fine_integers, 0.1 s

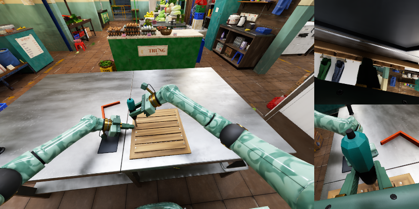R 529 81 161, 3 85 -52, 100 -4 -1, 32. L 525 107 30, 15 -86 -50, 99 17 0, 0. Base. Head -6 45. Camera 168 -8 562, 70 -7 -71, -10 -100 0
52889,8103,16123,-16354,-15672,-9145,3195,52486,10724,3045,14210,16838,-8204,0,0,0,0,-993,7862

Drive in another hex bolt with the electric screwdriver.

53021,8011,15588,-16457,-15780,-9059,2186,52507,10786,2745,14270,16885,-8176,0,-2,-11,0,-990,7862
